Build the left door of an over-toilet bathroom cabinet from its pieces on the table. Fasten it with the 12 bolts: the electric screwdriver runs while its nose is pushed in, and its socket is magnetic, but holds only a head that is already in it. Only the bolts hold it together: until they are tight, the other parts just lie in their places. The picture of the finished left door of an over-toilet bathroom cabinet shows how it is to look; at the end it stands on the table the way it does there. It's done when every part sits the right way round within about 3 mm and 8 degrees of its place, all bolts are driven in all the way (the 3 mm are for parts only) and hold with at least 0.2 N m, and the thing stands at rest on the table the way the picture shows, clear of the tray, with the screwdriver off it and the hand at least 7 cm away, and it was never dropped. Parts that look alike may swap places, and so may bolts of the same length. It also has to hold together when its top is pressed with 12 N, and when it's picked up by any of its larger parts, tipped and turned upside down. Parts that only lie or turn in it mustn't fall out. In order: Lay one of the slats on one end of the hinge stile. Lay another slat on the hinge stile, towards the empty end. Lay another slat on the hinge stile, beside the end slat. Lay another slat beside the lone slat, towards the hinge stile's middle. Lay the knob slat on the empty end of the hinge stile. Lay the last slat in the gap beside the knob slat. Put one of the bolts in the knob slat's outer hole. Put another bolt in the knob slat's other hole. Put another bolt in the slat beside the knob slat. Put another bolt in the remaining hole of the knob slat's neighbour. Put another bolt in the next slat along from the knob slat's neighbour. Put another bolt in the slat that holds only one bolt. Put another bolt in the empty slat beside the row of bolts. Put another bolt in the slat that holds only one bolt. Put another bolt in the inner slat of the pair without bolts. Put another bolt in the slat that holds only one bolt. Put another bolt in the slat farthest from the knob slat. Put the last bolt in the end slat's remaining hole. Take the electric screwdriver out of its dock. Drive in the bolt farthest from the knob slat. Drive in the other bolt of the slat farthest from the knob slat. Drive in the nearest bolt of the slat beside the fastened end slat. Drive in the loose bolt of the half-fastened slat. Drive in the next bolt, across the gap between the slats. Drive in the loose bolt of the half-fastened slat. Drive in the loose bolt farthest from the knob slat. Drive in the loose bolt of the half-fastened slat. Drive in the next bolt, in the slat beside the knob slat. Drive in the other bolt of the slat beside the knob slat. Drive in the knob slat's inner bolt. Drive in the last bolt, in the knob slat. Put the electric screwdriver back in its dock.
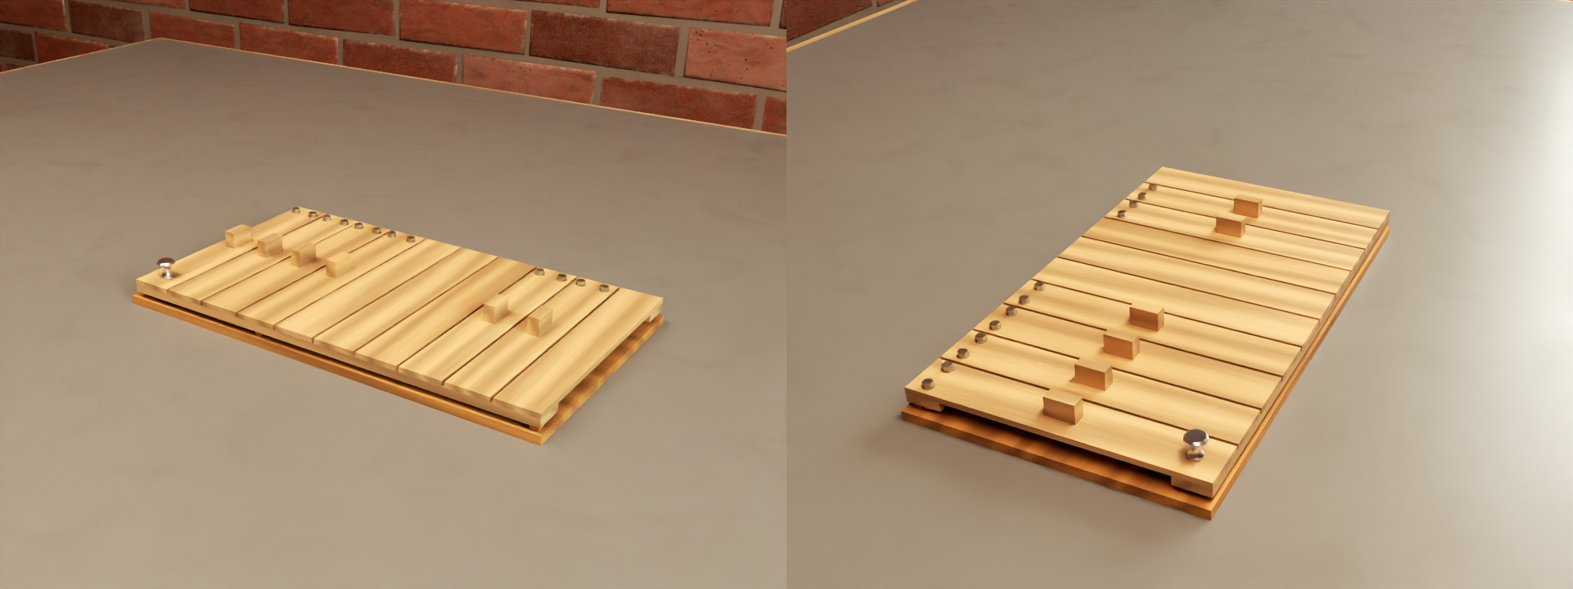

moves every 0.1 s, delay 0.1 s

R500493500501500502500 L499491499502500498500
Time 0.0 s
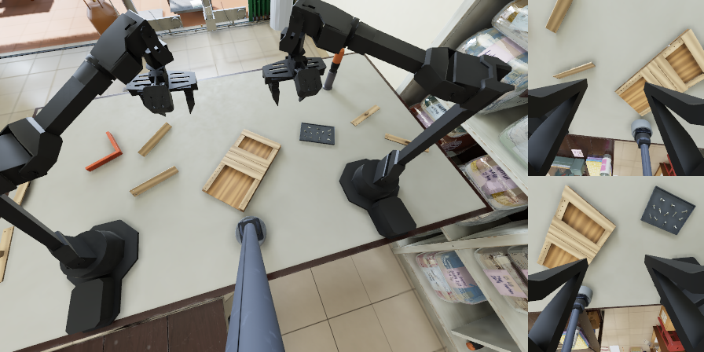C564 R517597358502600499596498526066 L438598348499600498597501525066 E485564

hold
hold
L499491499
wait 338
E511497
E537491
E571482
E603474
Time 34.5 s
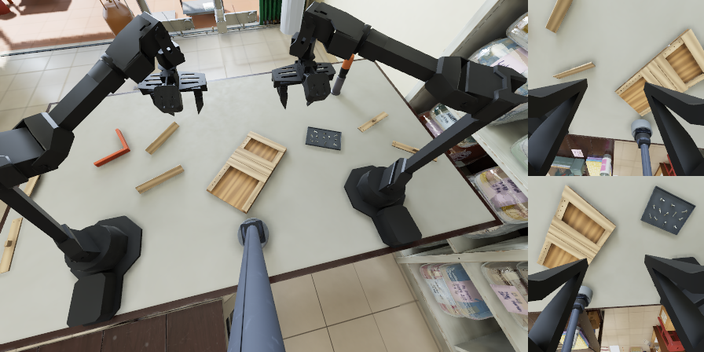C564 R525600355502600499598498521066 L446601349499600498598501520066 E490563

E623469
L499490500502500498500 E630467
E620470
E594476
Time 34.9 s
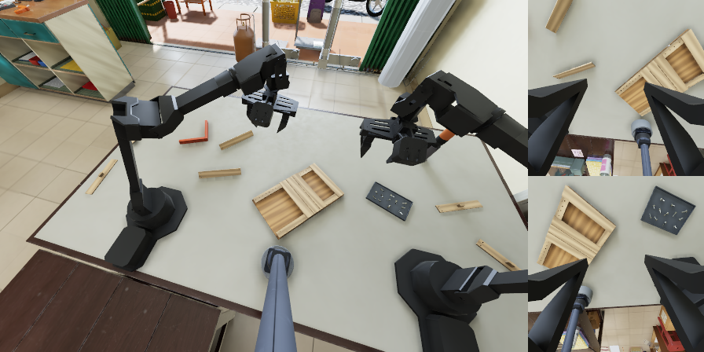C557 R576604328501600498597498475066 L502605358498600499597501474066 E519556

E558485
hold
hold
hold
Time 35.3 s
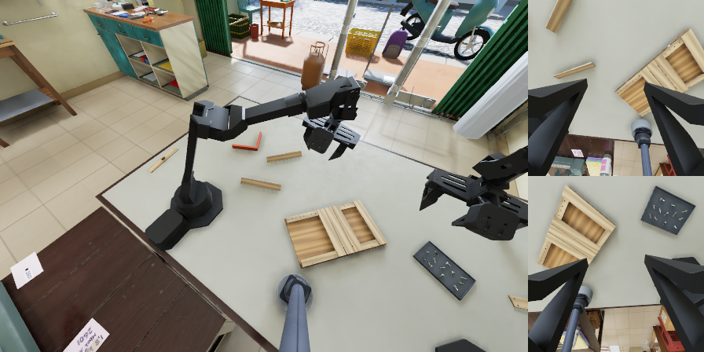C551 R605603297501600498584498445066 L545604349498600499583502444066 E534552

hold
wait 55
E488503
E461508
E427515
